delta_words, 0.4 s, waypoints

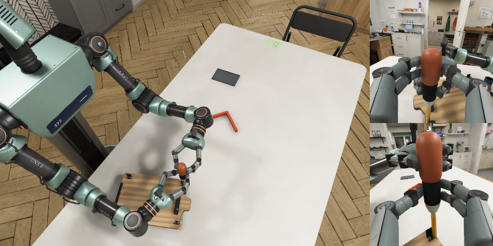R -57 880 351, 66 1 75, 75 1 -66, 22, tips 0 -19 145, 12 20 146, -12 20 146. L -51 831 361, -37 1 -93, -93 0 37, 27, tips 0 22 144, 12 -22 146, -12 -22 146. Base. Camera 1088, -4 83 56, 100 5 0

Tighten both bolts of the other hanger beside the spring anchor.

R right 0 tipaway 0 close 15t500531483i500473488m500474489 L down 1 tipaway 0 close 15t500470487i500527488m500527488 B500500500
